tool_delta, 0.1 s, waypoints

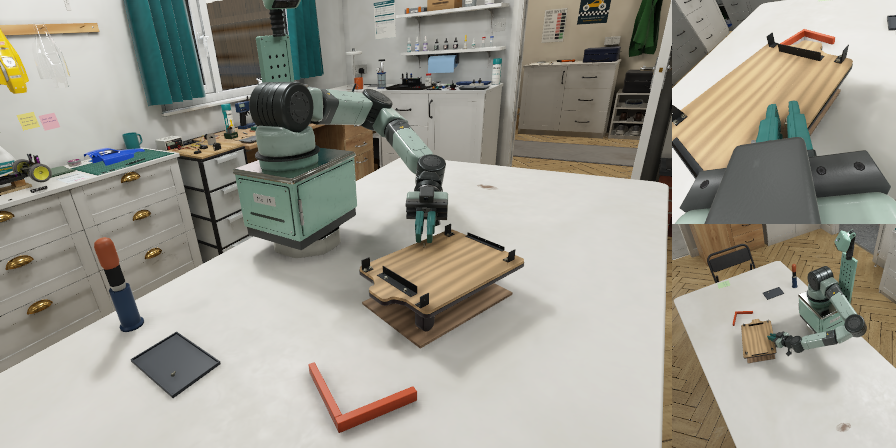R 163 407 810, -25 34 -91, -97 0 26, 13. Camera 517, -3 41 91, 100 8 0

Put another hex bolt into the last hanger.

R499501499500512500500
